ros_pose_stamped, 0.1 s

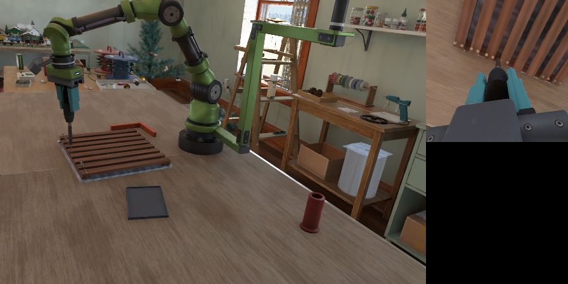R 446 -40 164, -10 -7 -99, -59 81 0, 31. Camera 584 1042 476, -49 -80 -36, -87 48 11
pose: {position: {x: 0.4460, y: -0.0399, z: 0.1638}, orientation: {x: 0.311, y: -0.949, z: 0.019, w: 0.057}}
gripper: {position: 0.0310}

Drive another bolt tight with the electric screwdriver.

pose: {position: {x: 0.4464, y: -0.0503, z: 0.1638}, orientation: {x: 0.311, y: -0.948, z: 0.019, w: 0.057}}
gripper: {position: 0.0000}
